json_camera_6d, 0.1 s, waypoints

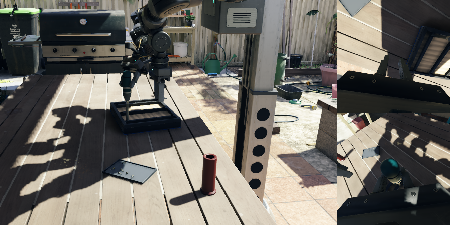R -169 -114 1315, -32 83 -45, -92 -16 36, 36. L -36 -56 1214, -1 94 34, -35 -33 88, 28. Base. Camera 543, 2 -94 -34
{"right": {"position": [-0.169, -0.114, 1.315], "rotation": [-0.227, -0.534, -0.815, -0.918, -0.161, 0.362], "gripper": 0.036}, "left": {"position": [-0.036, -0.056, 1.214], "rotation": [-0.938, 0.108, -0.328, -0.346, -0.325, 0.880], "gripper": 0.028}, "base": [0.000, 0.000, 0.000]}

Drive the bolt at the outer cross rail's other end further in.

{"right": {"position": [-0.169, -0.116, 1.314], "rotation": [-0.232, -0.535, -0.812, -0.914, -0.165, 0.370], "gripper": 0.000}, "left": {"position": [-0.036, -0.056, 1.214], "rotation": [-0.941, 0.093, -0.327, -0.339, -0.326, 0.882], "gripper": 0.028}, "base": [0.000, 0.000, 0.000]}
